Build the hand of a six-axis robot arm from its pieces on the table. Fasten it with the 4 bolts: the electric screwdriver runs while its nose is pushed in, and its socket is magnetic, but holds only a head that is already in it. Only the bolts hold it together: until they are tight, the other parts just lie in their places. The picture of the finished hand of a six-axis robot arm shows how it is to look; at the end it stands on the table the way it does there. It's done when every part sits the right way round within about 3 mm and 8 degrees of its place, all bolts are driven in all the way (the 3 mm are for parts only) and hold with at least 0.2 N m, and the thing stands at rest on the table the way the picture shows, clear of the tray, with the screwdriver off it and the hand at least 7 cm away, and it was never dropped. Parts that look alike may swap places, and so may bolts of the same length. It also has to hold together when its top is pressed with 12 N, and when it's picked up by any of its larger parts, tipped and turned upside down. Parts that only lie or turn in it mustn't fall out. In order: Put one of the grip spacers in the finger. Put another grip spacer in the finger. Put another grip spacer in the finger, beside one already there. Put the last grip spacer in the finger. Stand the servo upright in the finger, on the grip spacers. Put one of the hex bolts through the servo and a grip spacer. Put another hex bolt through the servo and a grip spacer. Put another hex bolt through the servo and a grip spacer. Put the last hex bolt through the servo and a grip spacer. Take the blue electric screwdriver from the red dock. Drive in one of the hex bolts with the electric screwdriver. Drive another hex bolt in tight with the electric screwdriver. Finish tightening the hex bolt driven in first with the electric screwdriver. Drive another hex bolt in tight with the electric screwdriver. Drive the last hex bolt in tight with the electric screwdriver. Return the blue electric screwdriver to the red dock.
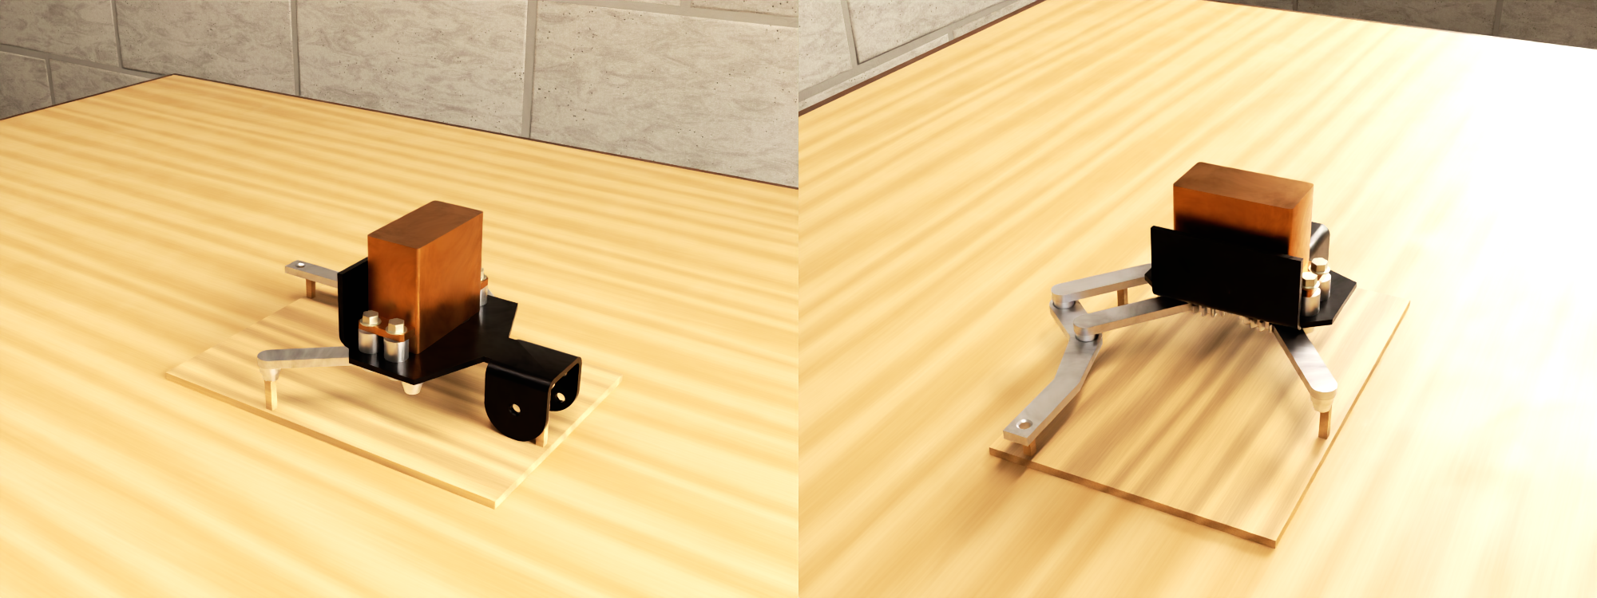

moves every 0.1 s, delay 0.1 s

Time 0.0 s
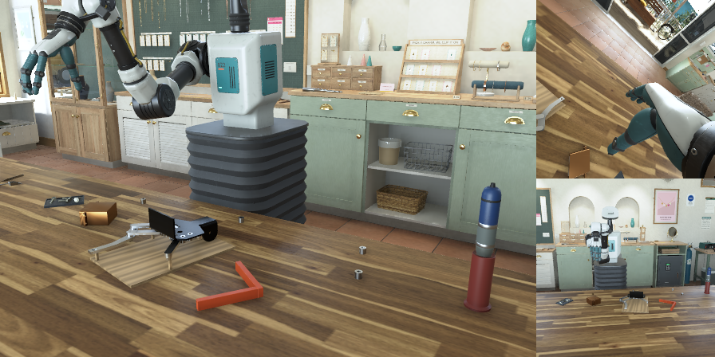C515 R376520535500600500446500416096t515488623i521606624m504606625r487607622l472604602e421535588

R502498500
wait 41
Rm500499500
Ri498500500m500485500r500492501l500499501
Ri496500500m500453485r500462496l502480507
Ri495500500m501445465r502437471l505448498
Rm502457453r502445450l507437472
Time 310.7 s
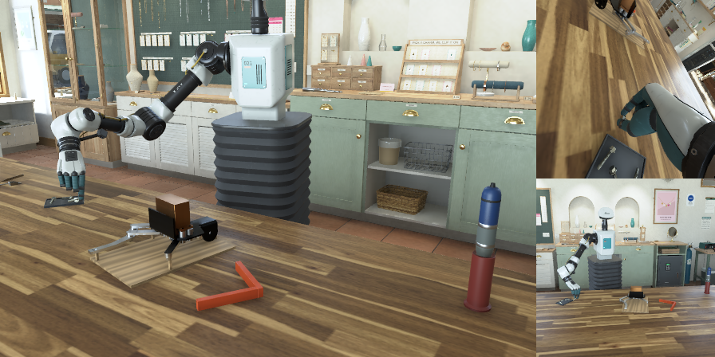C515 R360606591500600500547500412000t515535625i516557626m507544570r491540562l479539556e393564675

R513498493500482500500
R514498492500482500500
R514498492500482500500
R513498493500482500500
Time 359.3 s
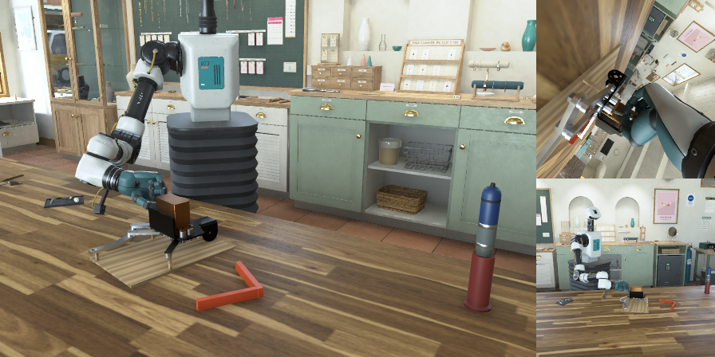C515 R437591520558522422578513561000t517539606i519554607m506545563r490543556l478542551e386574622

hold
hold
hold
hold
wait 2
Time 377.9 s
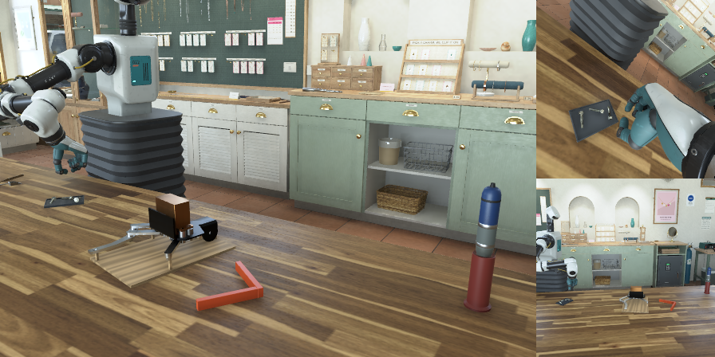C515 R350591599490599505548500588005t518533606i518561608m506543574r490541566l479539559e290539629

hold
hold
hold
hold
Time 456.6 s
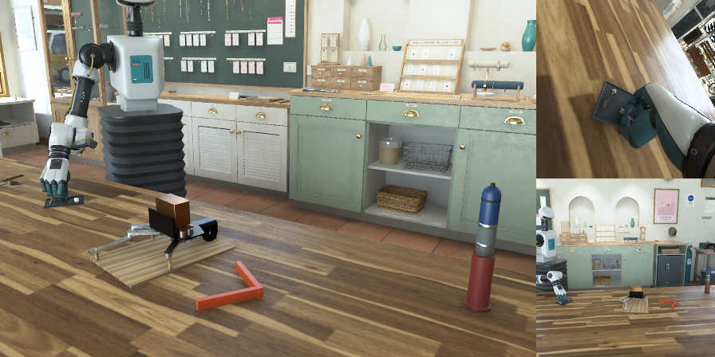C515 R337616608496600504515505401000t518538604i519556606m506544565r490541558l479540553e310584704

Ri500498500r500501499
hold
Rr500501499
hold
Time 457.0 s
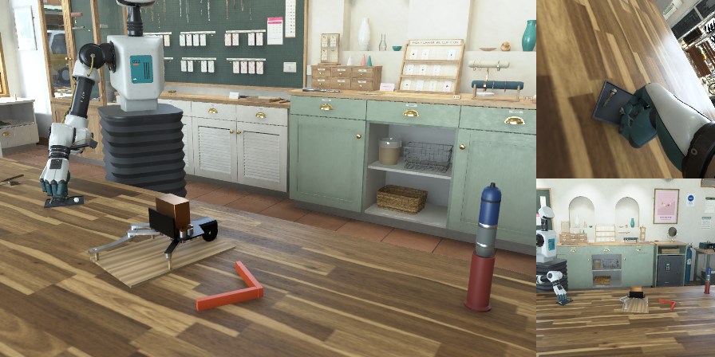C515 R337616608496600504515505401000t518539605i519555606m506545565r490542557l479541552e310584704

hold
Rt500502500
hold
hold
hold
hold
hold
hold
hold
hold
hold
hold
hold
hold
hold
hold
hold
hold
hold
hold
hold
hold
hold
hold
hold
hold
hold
hold
hold
hold
hold
hold
Ri500498499
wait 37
Rt501501500
hold
hold
hold
hold
R500498501
R500494501
R501487501
R501477502t500502500
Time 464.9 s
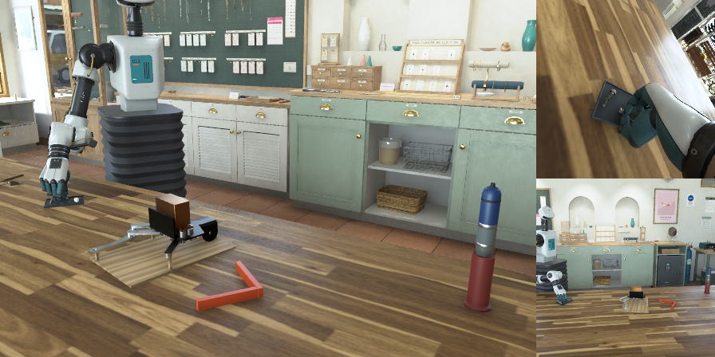C515 R337614608496600504515505401000t519538605i519555607m506545565r490542557l479541552e310584704

R500470502i501497499
R500466502500499500500
R500467503500498500500t500503499
R499477505500493500500
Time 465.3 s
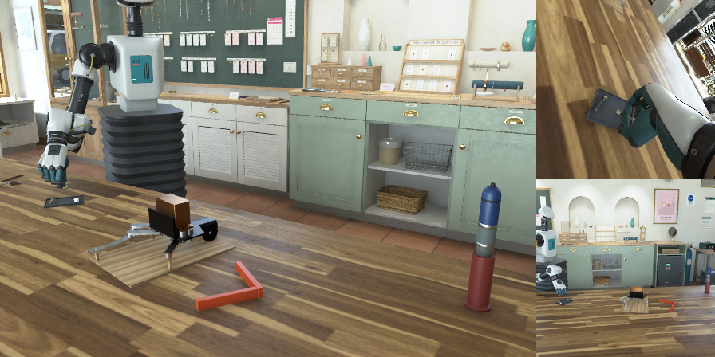C515 R337602609496600504516505401000t518539606i519555607m506545565r490542557l479541552e307582700

R498489506500487500500
R497496507500483500500
R497498509500481500500
R497498509500481499500
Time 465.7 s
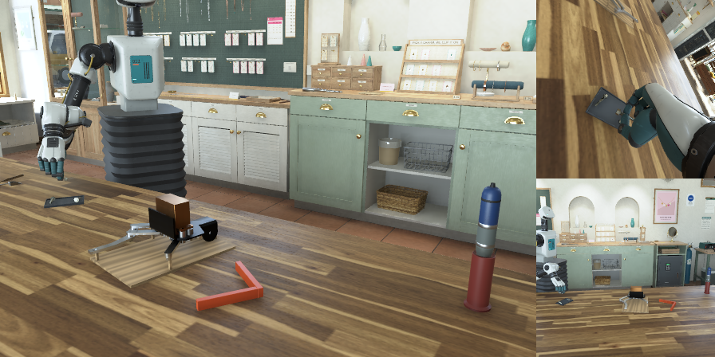C515 R335599611495600503537505407000t518539606i519555607m506545565r490542557l479541552e296578700

R497499509500481499500
R497499509499482499500
R497499509499482500500
R497499510499481500500
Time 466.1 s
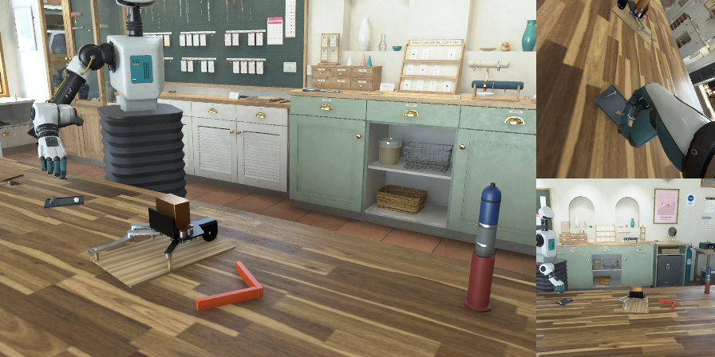C515 R334600615494600501561504421000t518539606i519555607m506545565r490542557l479541552e283571700

R497499510500481499500
R496499509500481499500
R496498508500481500500
R496498509500481500500
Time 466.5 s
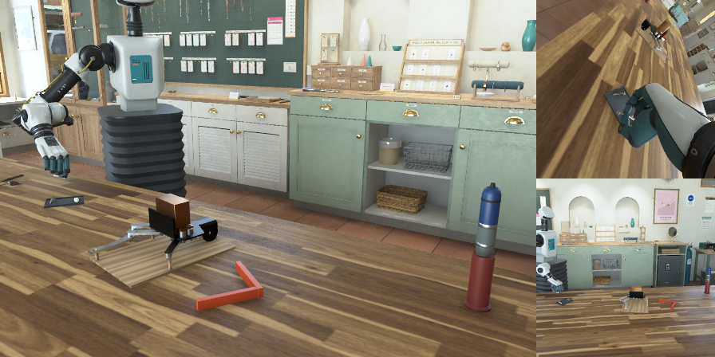C515 R332600618495600499581503441000t518539606i519555607m506545565r490542557l479541552e272561699

R496498509500481499500
R496499509500482499500
R497499508500481499500
R497499508500481500500
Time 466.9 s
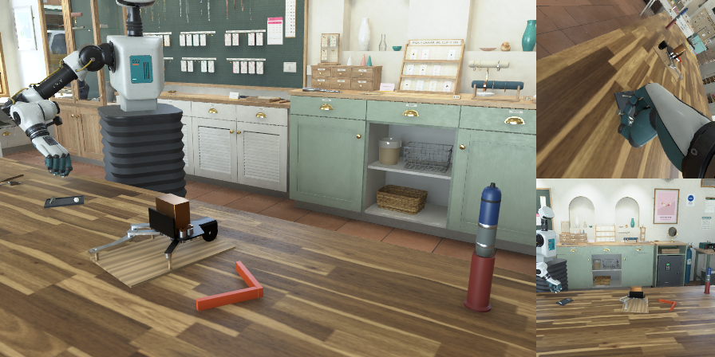C515 R330600622496600497594503465000t518539606i519555607m506545565r490542557l479541552e266552697

R496498508499481500500
R496498509500481499500
R496498509500482499500
R496498508500482500500i500497499
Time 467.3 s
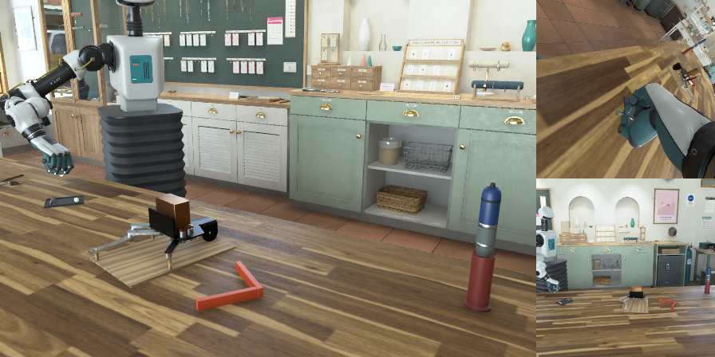C515 R328600625498600496600502492000t518539606i519555607m506545565r490542557l479541552e264548694

R496498509500481500500
R497499509500481499500t500504498
R497500510500481500500
R496499510500481500500
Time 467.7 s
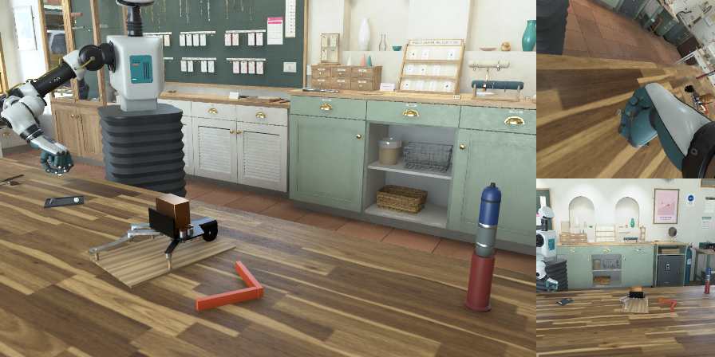C515 R326600628500600495598501520000t518539606i519555608m506545565r490542557l479541552e266549693

R496498510501481500500
R496498509501481500500
R497498508500481500500
R497498508500482500500
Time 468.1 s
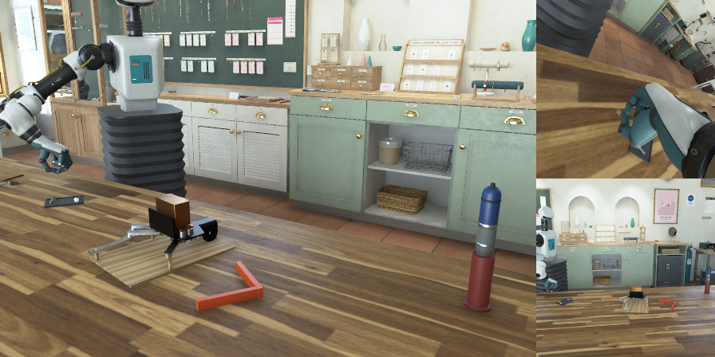C515 R325600632502600495589501546000t518539606i519555608m506545565r490542557l479541552e269552691

R497500508500483500500
R498502507500488500500
R499505505500493500500
R500509503500497500500
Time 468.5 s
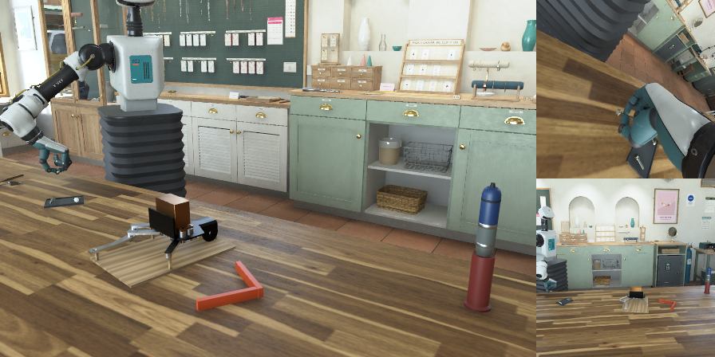C515 R324601635503600496579500562000t518539606i519555608m506545565r490542557l479541552e272555690

R500512501
R500513501
R500513500
R501512500
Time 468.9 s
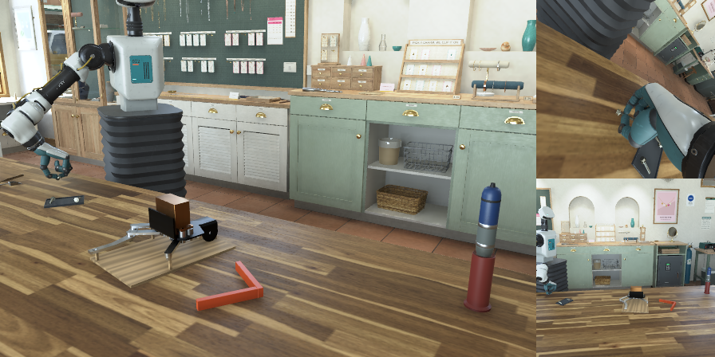C515 R323607635503600496578500562000t518539606i519555608m506545565r490542557l479541552e275559691

R501512500
R501513501
R500513501
R500512501
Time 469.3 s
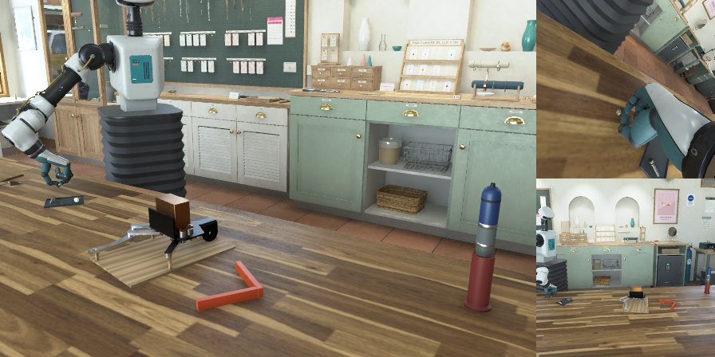C515 R323613634503600496578500562000t518539606i519555608m506545565r490542557l479541552e278563692

R500510501
R500505501
hold
hold
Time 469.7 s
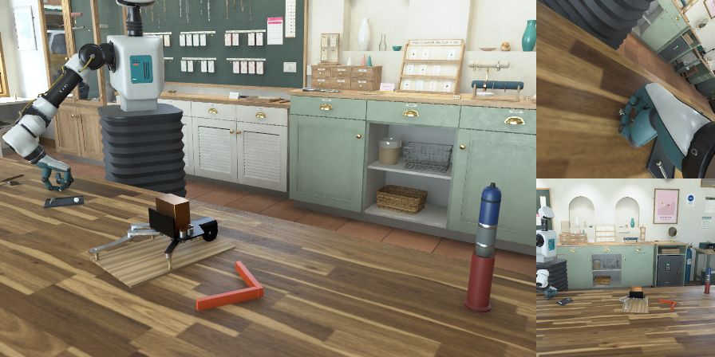C515 R323616634503600496578500562000t518539606i519555608m506545565r490542557l479541552e280564693

hold
hold
Ri501496498
hold
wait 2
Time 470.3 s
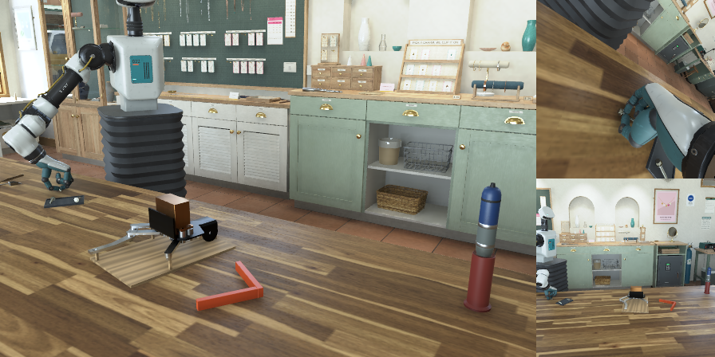C515 R323616634503600496578500562000t518539606i519555608m506545565r490542557l479541552e280564693

R501500502
R501502502
R501502502
R501502501t501503499
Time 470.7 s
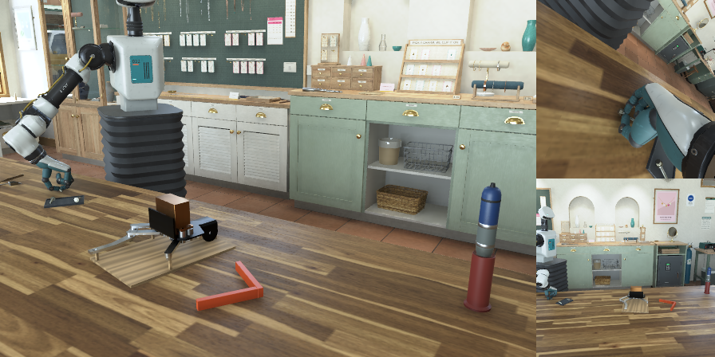C515 R324617634503600496578500562000t518539605i519555607m506545565r490542557l479541552e280565693

R501498501i500496498
hold
hold
hold
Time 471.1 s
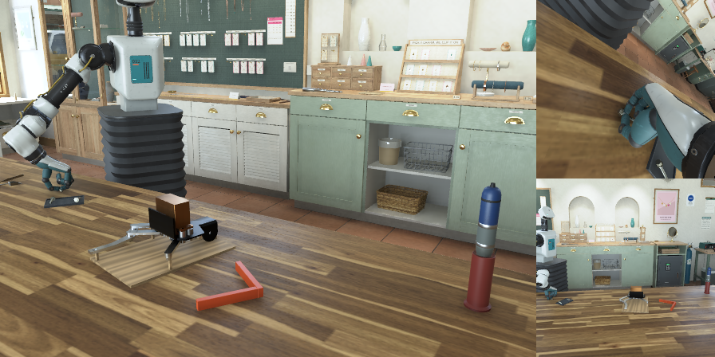C515 R324616635503600496578500562000t518539606i519555607m506545565r490542557l479541552e280565693

hold
hold
hold
hold
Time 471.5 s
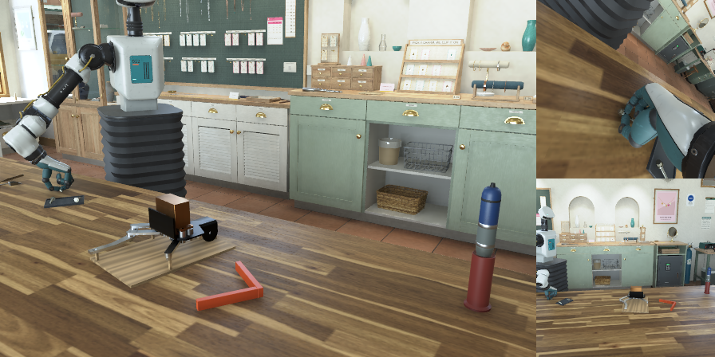C515 R324616635503600496578500562000t518539606i519555608m506545565r490542557l479541552e280565693

hold
Rt500502499i500497498
Rt500501500i500499500
Rt500498500i500502500
Rt500496500i499504500
Rt500494501i499505500
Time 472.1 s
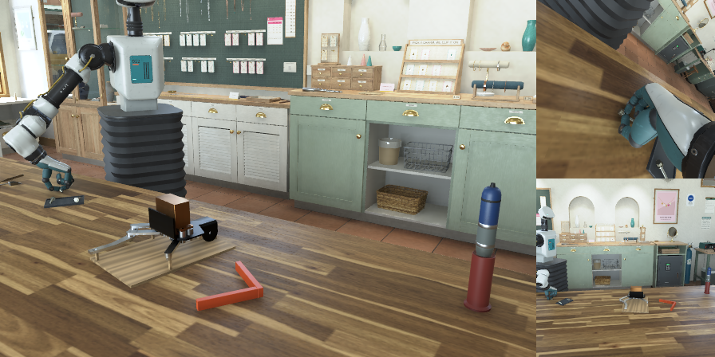C515 R324616635503600496578500562000t518538606i519556608m506545565r490542557l479541552e280565693

Rt500496500i499505500
Rm500499505r500498503l500499502
Rt500499500m500499507r500499506l501497503
Rt500495501i500504500m500499507l500499505
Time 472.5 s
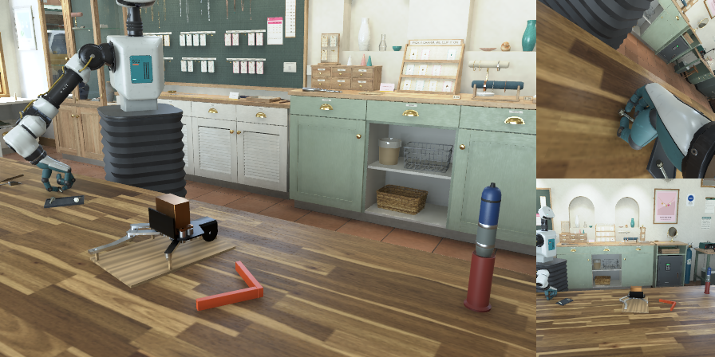C515 R324617635503600496578500562004t518534606i518561608m507544567r490541559l479540553e280565693

R500497501m500500502r500500504
R500495501m500500502l500500503
R500490502t500498500m500500502r500500502l500500502
R500483502r500500502l500500502
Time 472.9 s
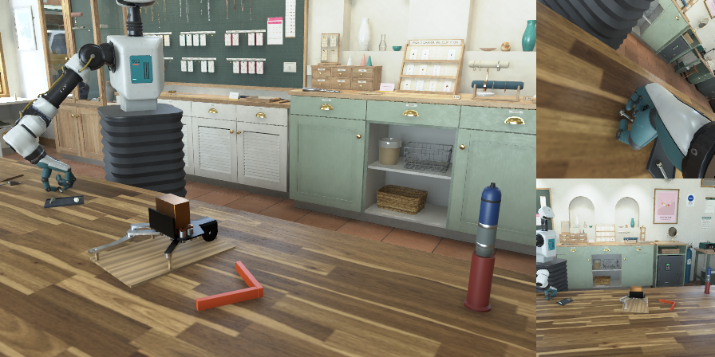C515 R324616635503600496578500562010t518529607i518565608m507543572r490540564l479539558e279564693

R500476502m500500502
R501473502
R502477502
R502484501
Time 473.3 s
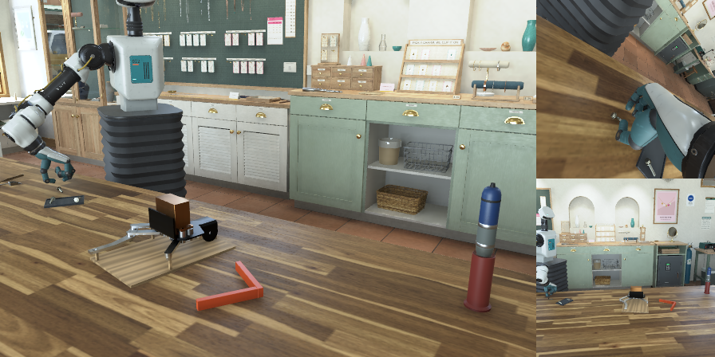C515 R324606635503600495578501562011t518528606i518565608m507543574r490540566l478539559e274558691

R501491501
R501496501
hold
hold
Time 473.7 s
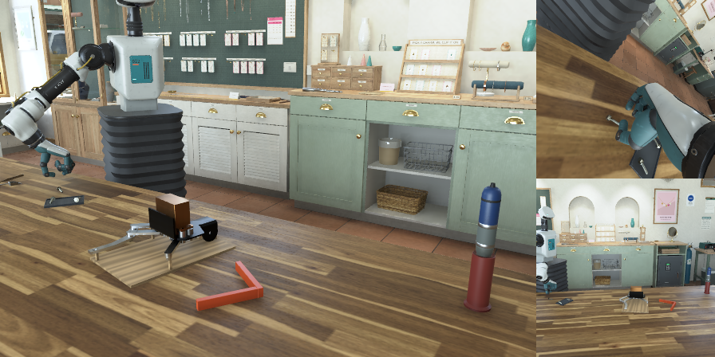C515 R324604635503600496578500562011t518528606i518565608m507543574r490540566l478539559e273557691

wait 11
R501495501
R501486501
R500476501
R499468500500501501500
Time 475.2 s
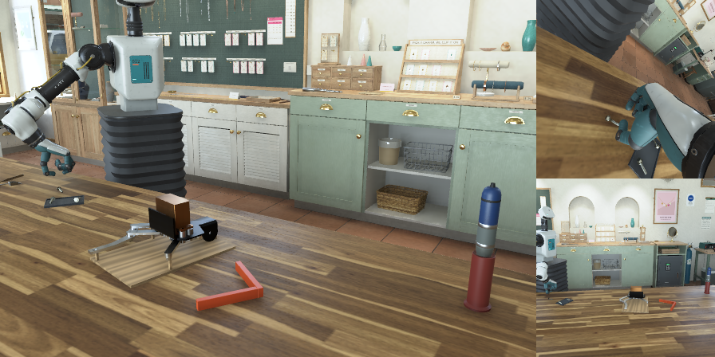C515 R324600635503600496578500562011t518528606i518565608m507543574r490540566l478539559e271553690

R499470500501504503500
R499482500501508505500
R499495500501512508500
R499503500501515510500
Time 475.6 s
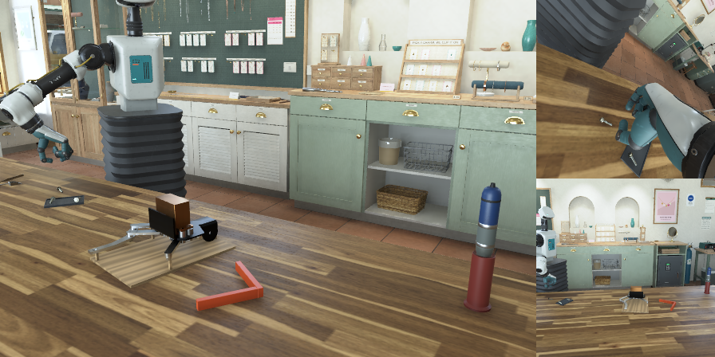C515 R323591635497600497583504556011t518528606i518565608m507543574r490540566l478539559e268548689

R500507499501516510500
R499510500501516510500
R499510500501516510500
R499509501501517510500
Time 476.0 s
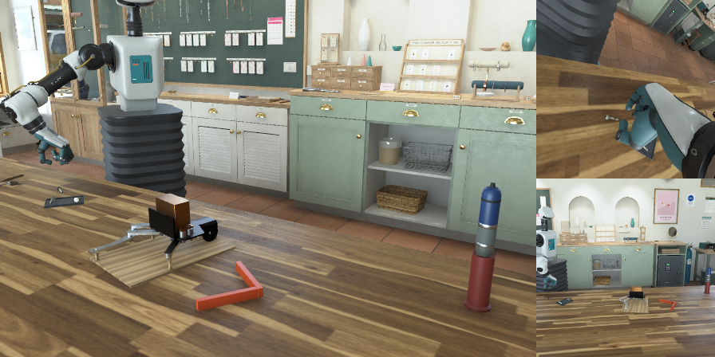C515 R322595635482598501592517535011t518528606i518565608m507543574r490540566l478539559e270552690

R500507500500517510500
R500506500500517509500
R501506500500517508500
R501506500499517508500
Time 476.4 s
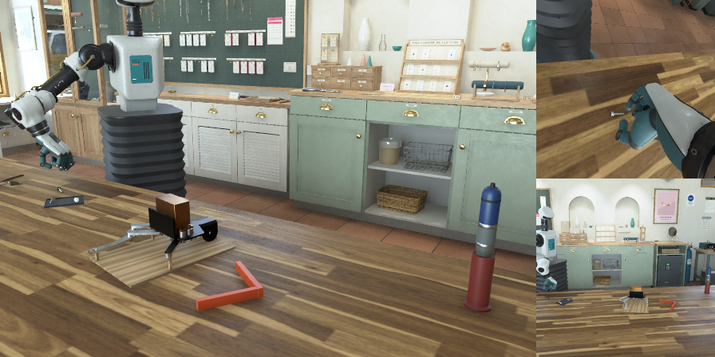C515 R321598635470595508595529512011t518528606i518565608m507543574r490540566l478539559e273558692

R501505501498518507500
R501505501498518507500
R501505501498518506500
R502504501498518506500
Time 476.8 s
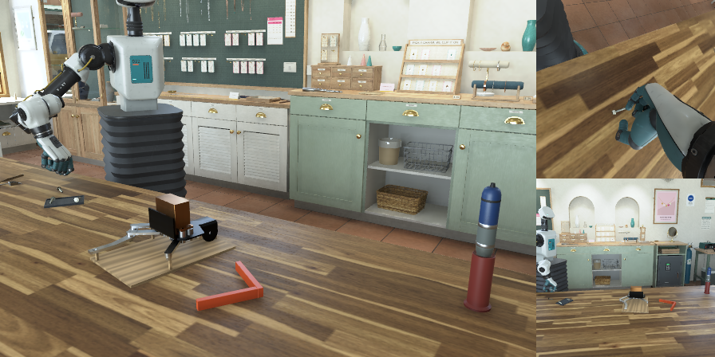C515 R321601635464592515591538487011t518528606i518565608m507543574r490540566l478539559e276563695

R502503500498518506500
R503502500498518505500
R503501501497518504500
R502501502497519504500
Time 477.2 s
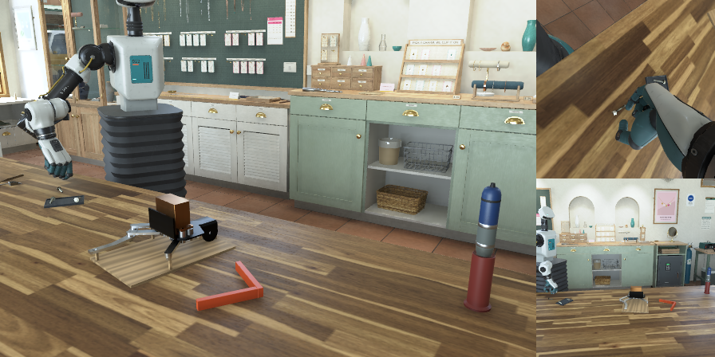C515 R321603635462590522581544462011t518528606i518565608m507543574r490540566l478539559e280568698

R501501501497519504500
R502500501496518503500
R502500501496518503500
R502500501496519503500
